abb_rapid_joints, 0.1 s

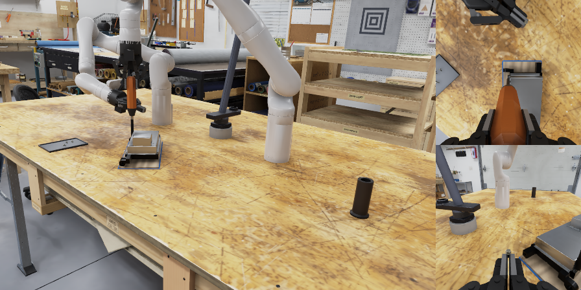R joints -68 73 -45 124 -9 53 139, 255 -233 875, -26 94 -23, 96 26 0, 2. L joints 39 40 -33 67 21 79 61, 368 -128 1007, 0 -1 -100, -75 67 -1, 32. Camera 1137 976 1203, -72 -62 -31, -67 74 5
T_ROB_R: MoveAbsJ [-67.5,73.3,-44.6,124.4,-9.0,53.2,138.7], vmax, fine, tool0;
T_ROB_R: g_MoveTo 1.5;
T_ROB_L: MoveAbsJ [39.4,39.6,-33.3,66.9,20.9,78.8,61.4], vmax, fine, tool0;
T_ROB_L: g_MoveTo 32.1;

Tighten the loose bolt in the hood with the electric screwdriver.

T_ROB_R: g_MoveTo 0.1;
T_ROB_L: MoveAbsJ [39.3,39.7,-33.3,67.5,21.0,78.2,61.3], vmax, fine, tool0;
T_ROB_L: g_MoveTo 0.4;
